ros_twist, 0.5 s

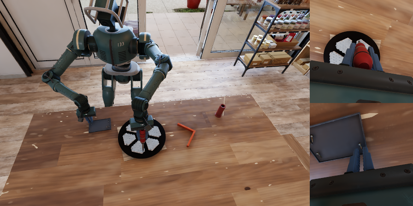R 455 -140 31, 0 1 -100, 24 -97 -1, 9. L 667 238 216, 25 6 -97, 23 -97 0, 30. Base. Camera 1100 282 983, -66 1 -75, -2 100 4

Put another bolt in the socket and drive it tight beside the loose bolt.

right_twist: {linear: {x: 0.000, y: 0.000, z: 0.000}, angular: {x: 0.00, y: 0.00, z: 0.00}}
right_gripper: {position: 0.010}
left_twist: {linear: {x: 0.002, y: 0.000, z: -0.008}, angular: {x: 0.00, y: 0.00, z: 0.00}}
left_gripper: {position: 0.000}
cmd_vel: {linear: {x: 0.000, y: 0.000}, angular: {z: 0.000}}
